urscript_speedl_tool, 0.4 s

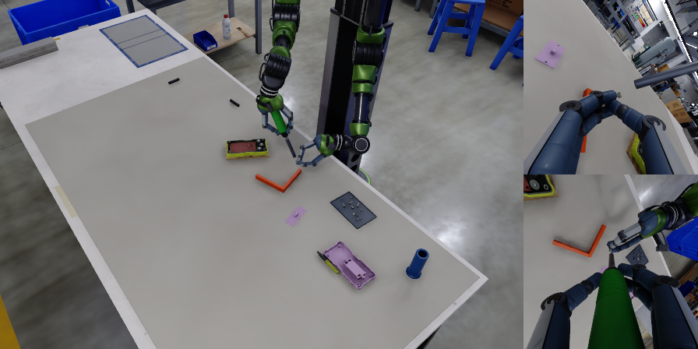R 70 985 1149, 39 91 -18, 92 -39 4, 20, tips 0 -18 144, 12 18 145, -12 19 146. L 141 1130 1136, -83 31 -47, -54 -66 51, 0, tips 0 1 142, 12 0 144, -12 0 144. Base. Camera 1995, 0 73 69, 100 0 0

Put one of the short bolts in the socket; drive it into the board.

speedl(in_tool([0.014, -0.001, 0.043, 0.00, 0.00, 0.00]), a=5) # right
rq_move(245) # right
set_thumb([0.000, 0.000, 0.000]) # right
set_index([0.000, 0.000, 0.000]) # right
set_middle([0.000, 0.000, 0.000]) # right
speedl(in_tool([0.000, 0.000, 0.000, 0.00, 0.00, 0.00]), a=5) # left
rq_move(255) # left
set_thumb([0.000, 0.000, 0.000]) # left
set_index([0.000, 0.000, 0.000]) # left
set_middle([0.000, 0.000, 0.000]) # left
set_base([0.000, 0.000, 0.000])
